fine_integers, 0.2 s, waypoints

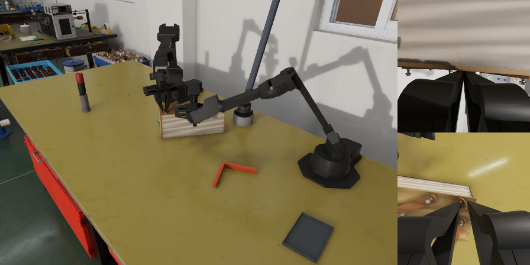R 381 -124 142, 0 3 -100, 95 -31 -1, 11. L 277 -64 135, -56 -77 -31, 81 -59 -1, 0. Camera 1002 781 664, -58 -64 -50, -74 67 1
38123,-12393,14217,-25268,-18319,-257,1110,27688,-6416,13455,19461,9956,-14218,0

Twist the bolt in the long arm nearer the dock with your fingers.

38019,-12455,14228,-25249,-18337,-166,1099,27716,-6398,13458,19467,9965,-14196,0
